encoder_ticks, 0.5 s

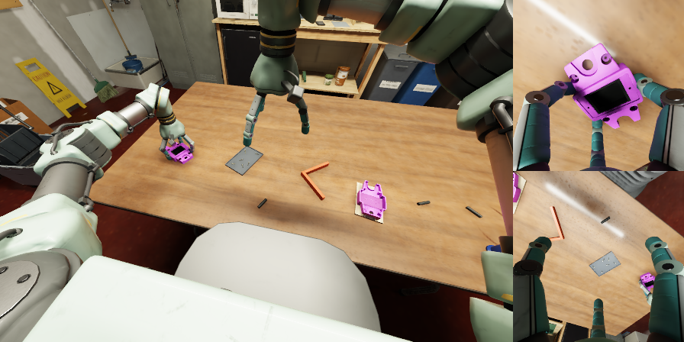R joints 113 4 -86 83 -109 120 131, 449 60 298, -1 0 -100, 0 100 0, 142, tips 0 -82 147, 71 41 147, -71 41 147. L joints 71 50 -69 63 -138 108 127, 567 462 18, 0 0 -100, -88 48 0, 78, tips 0 62 146, 33 -23 146, -33 -22 146. Torso joints 280. Base. Camera 101 19 549, 61 14 -78, 22 -98 0
3335,2089,1065,2992,812,3416,3535,142,0,-82,147,71,41,147,-71,41,147,2851,2621,1259,2760,477,3278,3489,78,0,62,146,33,-23,146,-33,-22,146,280,0,0,2048

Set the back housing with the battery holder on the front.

3335,2089,1065,2992,812,3416,3535,142,0,-82,147,71,41,147,-71,41,147,2904,2633,1240,2781,471,3334,3473,63,0,41,145,10,-8,138,-11,-10,139,280,0,0,2048
